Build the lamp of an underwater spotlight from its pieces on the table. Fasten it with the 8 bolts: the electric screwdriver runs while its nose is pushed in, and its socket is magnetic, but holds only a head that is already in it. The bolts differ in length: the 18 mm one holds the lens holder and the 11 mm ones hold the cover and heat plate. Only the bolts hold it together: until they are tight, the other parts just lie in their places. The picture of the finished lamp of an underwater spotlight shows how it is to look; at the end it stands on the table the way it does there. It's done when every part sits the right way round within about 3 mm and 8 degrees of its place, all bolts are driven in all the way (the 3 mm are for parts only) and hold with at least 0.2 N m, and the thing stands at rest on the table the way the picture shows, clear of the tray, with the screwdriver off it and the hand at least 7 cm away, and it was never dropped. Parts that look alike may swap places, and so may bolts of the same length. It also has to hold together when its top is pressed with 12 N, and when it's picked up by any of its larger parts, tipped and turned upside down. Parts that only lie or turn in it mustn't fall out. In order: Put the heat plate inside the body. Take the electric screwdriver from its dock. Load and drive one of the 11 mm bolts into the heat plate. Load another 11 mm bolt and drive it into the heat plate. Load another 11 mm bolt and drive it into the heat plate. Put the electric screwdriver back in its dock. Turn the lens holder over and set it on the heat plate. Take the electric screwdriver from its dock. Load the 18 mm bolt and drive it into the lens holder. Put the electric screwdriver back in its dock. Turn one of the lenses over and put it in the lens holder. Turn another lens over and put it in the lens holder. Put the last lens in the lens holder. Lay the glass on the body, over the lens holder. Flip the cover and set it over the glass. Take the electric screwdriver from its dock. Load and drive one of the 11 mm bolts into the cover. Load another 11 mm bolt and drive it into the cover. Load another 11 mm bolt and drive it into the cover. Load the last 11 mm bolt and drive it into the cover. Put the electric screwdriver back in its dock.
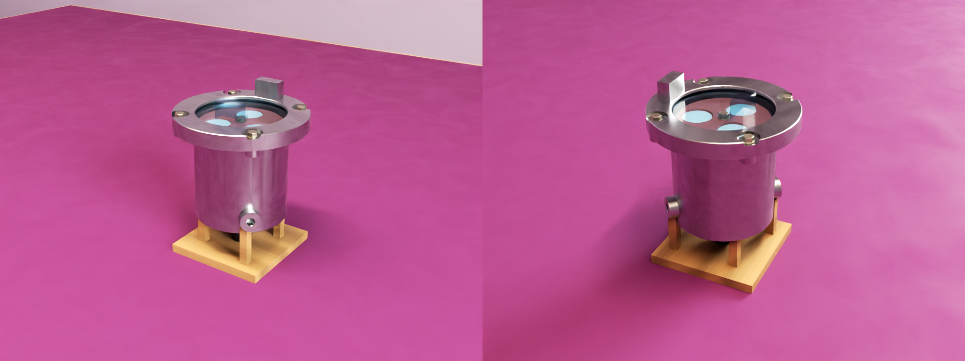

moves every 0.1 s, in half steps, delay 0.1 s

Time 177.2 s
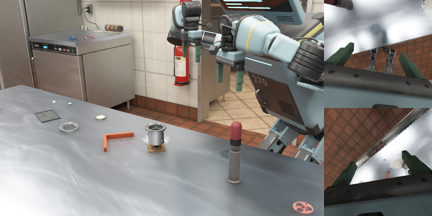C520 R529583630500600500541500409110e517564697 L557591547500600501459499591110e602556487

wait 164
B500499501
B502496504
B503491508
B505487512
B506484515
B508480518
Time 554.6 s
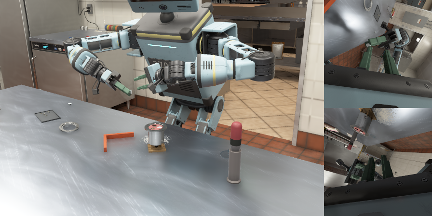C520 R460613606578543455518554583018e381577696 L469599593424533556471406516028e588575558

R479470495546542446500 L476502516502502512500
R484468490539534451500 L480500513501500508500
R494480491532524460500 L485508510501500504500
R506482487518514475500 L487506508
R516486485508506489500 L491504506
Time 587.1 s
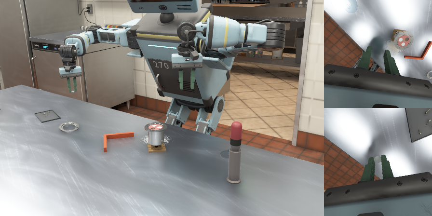C520 R374633690500600500410500457018e395570764 L520597563499600500400499496030e597550564

R549434436500430500500
R549434436500430498500e467486443
R551434437500430498500
R551434437500430500500e469480430
R551436437500430500500
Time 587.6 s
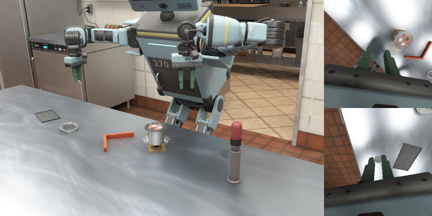C520 R388615672500600500457500410018e386567749 L520596563499600500400499496030e597548564

R547436438500432500500e475474421
R546442442500438498500 Le500508500
R534456456500454498500e487476441
R522474474502470500500
R510480484498484500500
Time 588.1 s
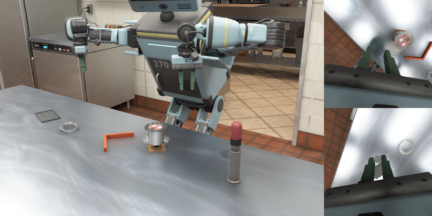C520 R400599657500600501515501401018e380563729 L520598563500600501400500496030e597549564

hold
hold
hold
hold
B500502500
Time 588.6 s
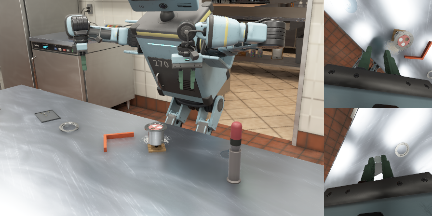C520 R401597655500600500522500402018e380560727 L520597563499600500400499496030e597548564

B499506500
R502500500 B497513500
B496520500
B495526500
B494529500
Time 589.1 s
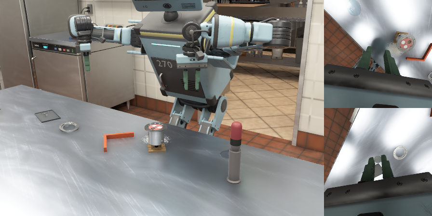C520 R407597652500600500522500402018e385561725 L526597560500600500400500496030e602548561

B494532500
B494533500
B493533500
B494531500
B495527500
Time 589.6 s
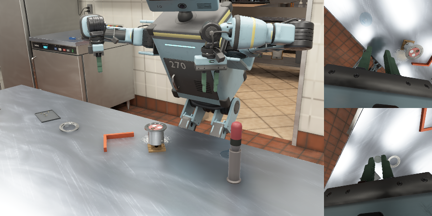C520 R424597644500600500522500402018e401561717 L543597552499600500400499496030e618548553

B495522500
B496517500
B498510500
hold
hold
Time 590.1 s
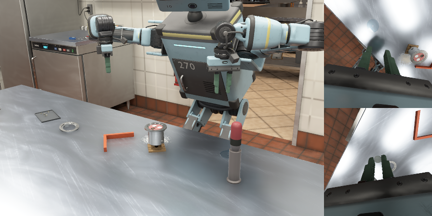C520 R433597639500600500522500402018e411560712 L552597548499600500400499496030e628548548

hold
hold
hold
hold
hold
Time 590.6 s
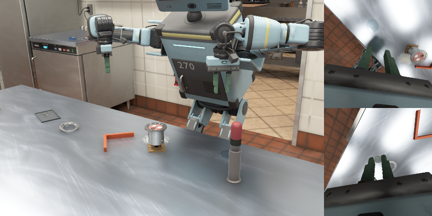C520 R432597640500600500522500402018e411560712 L551597548499600500400499496030e628548548

hold
hold
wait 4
R502500498
R506504489500498500500
R515508477500494500500
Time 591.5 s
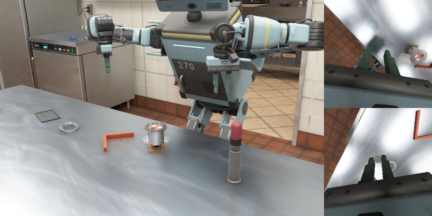C520 R433597639500600500522500402018e411560711 L551597548499600500400499496030e628548548

R531514455500490500500
R544520434500486500500
R553524423500482500500
R554526421500480500500e505500404
R556530418500480500500
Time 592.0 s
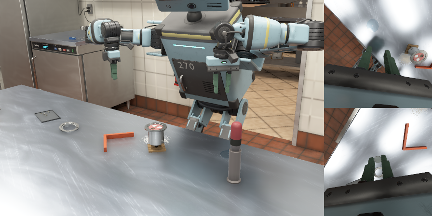C520 R443602624500600500534500406018e410561694 L551597548500600500400500496030e628548548

R558528416498480500500
R558528418498480500500
R554528421498480500500
R554528419500480500500e537506411
R556528416500480498500
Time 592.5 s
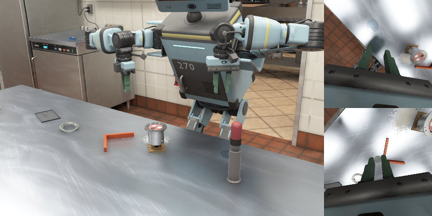C520 R459610601500600500551500414018e415563667 L551597548500600500400500496030e628549548

R554528419498480500500
R552530421498480500500
R554528419498480500500
R556530416500482500500
R556530416500482500500
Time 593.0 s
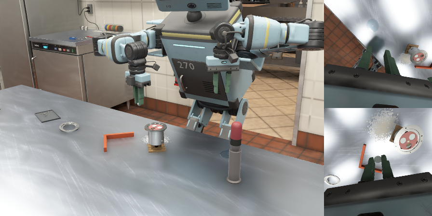C520 R474618578500600500567500425018e429566644 L551597548500600500400500496030e628548548

R554530421498480500500
R546532432498484500500
R532536446498488500500
R519538467498492498500
R510536486
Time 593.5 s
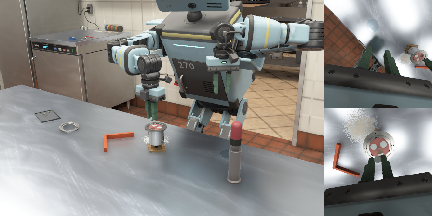C520 R486627560500600501577500436018e448571628 L551597548499600500400499496030e628548548

R501526496
R498516500
hold
hold
R500500500
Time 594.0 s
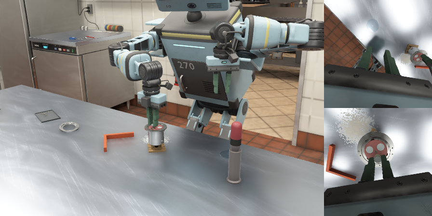C520 R487632559501600500577499436018e450574627 L551597548499600500400499496030e628548548

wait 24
R500502500
R498506500
R498510500
R498512498
R500512498
R500510500
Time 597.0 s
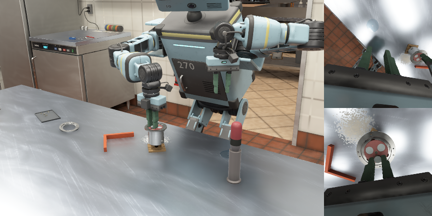C520 R486634559501600500577499436018e450575627 L551597548499600500400499496030e628548548

hold
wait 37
R500500498
hold
hold
hold
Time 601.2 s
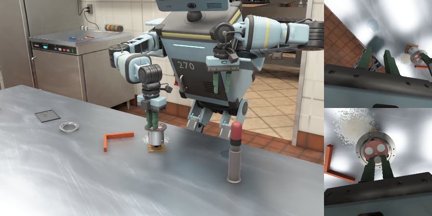C520 R486635559501600500577499436018e450576627 L551597548499600500400499496030e628548548

hold
R500500500500500500505
hold
R500500500500500500503
R500496500
R502486500500500500505
R502472500
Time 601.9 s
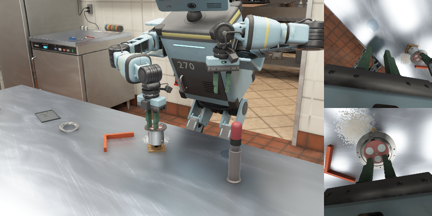C520 R486635559501600500577500436024e450576627 L551597548499600500400499496030e628548548

R502462500
R500464500
R500472500
R498484498
R498494498500500500505
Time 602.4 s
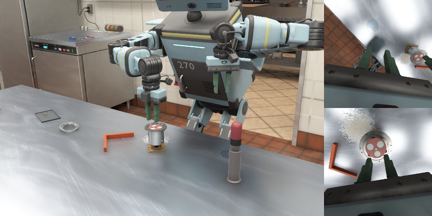C520 R487627559501600500577499436029e450571627 L551597548499600500400499496030e628548548

R500500500
hold
R500500500500500500497
hold
hold
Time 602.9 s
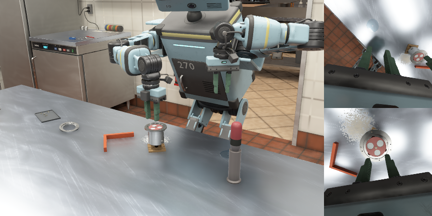C520 R486626559501600500577499436032e450571627 L551597548499600500400499496030e628548548

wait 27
R499500504 L500502500500500500504
R494498511500502500500 L502504500500498500500
R484492525500506500500 L504510499500494500500
R470484543500510500500 L504518497500490500500
R459476561500514500500 L504526497500486500506
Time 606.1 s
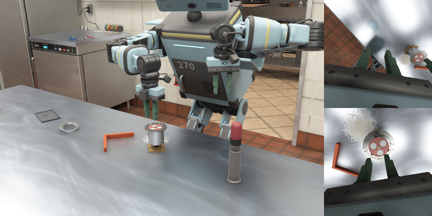C520 R485625562501600500576499435031e446571629 L551598548499600500400499494034e629549549

R453472574500516500500 L506534497500482500500
R450470579502518500500e431478566 L508540497500478500508
R448468581502520500500 L510548496500474500500
R448468581502520500500 L512554496500472500507
R448470579502518500500 L511554494500472500500
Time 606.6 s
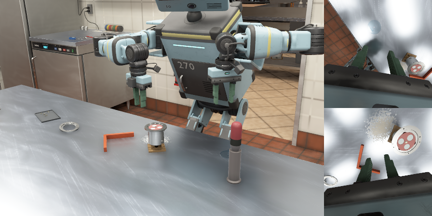C520 R472618581500600499564499424031e428566645 L553608547500600500403500475048e631553549

R446472579502518500500 L511556494500470500508
R446472581502520500500 L511556494500470500500
R448470581500520500500 L511556494500470500507e509514503
R446468579500518500500 L512554496498470500500
R444468580502518500500e474484591 L510552496498472500507
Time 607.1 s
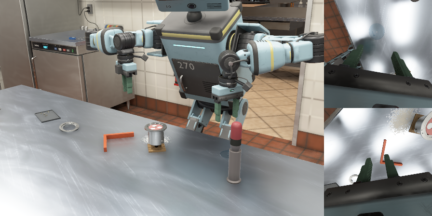C520 R457610603500600499549499413031e415563668 L556624545500600501414500449070e633559549

R446468579502520500500 L510552496500474500500
R448470581502520500500 L509550494500476500503
R448474581502518500500 L510544496500480500500
R445472577500518502500 L506532497500486502500
R450476571502518500500 L504524499500490502500
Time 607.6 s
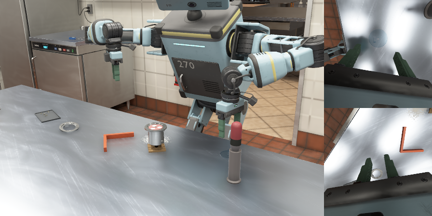C520 R443601626500600500533500406031e410561694 L559637544500600500429500430080e633562549

R461480561502514500500 L502518500500494500500
R472486541500510500500 L500512498
R483492523500506500500 L500506498500500500505
R493496509 L502502500
L502500500500500500497
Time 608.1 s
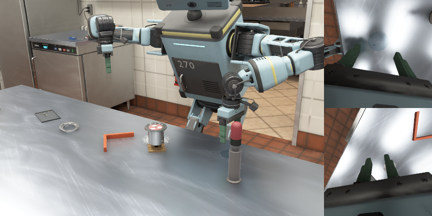C520 R433597640500600499522499402031e411561711 L560642544499600500432500427085e633563549

R500500500 L500500500
hold
hold
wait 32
L500500500500500500485
L500506502500496500500
